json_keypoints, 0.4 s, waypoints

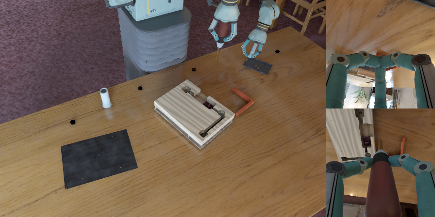R 519 76 374, 1 1 -100, 28 96 1, 26, tips 0 -22 145, 21 11 146, -14 9 143. L 445 359 111, 21 -42 -88, 29 89 -36, 0, tips 0 7 132, 7 -4 133, -6 -4 132. Base. Camera 1208 -554 1002, -56 30 -77, 45 89 1
{"right": {"points": [518.0, 75.4, 493.6, 512.8, 54.5, 373.3, 525.8, 98.4, 373.8], "thumb": [0.0, -21.9, 144.7], "index": [21.3, 11.0, 145.5], "middle": [-14.0, 9.1, 143.0]}, "left": {"points": [419.8, 410.4, 216.7, 447.4, 368.3, 107.3, 441.7, 350.6, 114.5], "thumb": [0.0, 7.2, 132.4], "index": [7.3, -4.1, 132.5], "middle": [-6.1, -4.1, 131.8]}, "base": [0.0, 0.0, 0.000]}

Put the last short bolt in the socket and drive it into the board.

{"right": {"points": [516.5, 76.8, 494.7, 512.9, 64.0, 374.5, 522.9, 93.3, 375.0], "thumb": [-2.0, 1.1, 132.7], "index": [-10.6, -9.1, 122.5], "middle": [11.0, -4.8, 125.0]}, "left": {"points": [421.4, 391.8, 218.7, 457.3, 340.0, 116.1, 445.4, 324.9, 121.5], "thumb": [0.0, 3.7, 130.2], "index": [3.3, -1.8, 129.5], "middle": [-2.2, -1.3, 128.9]}, "base": [0.0, -0.2, 0.000]}
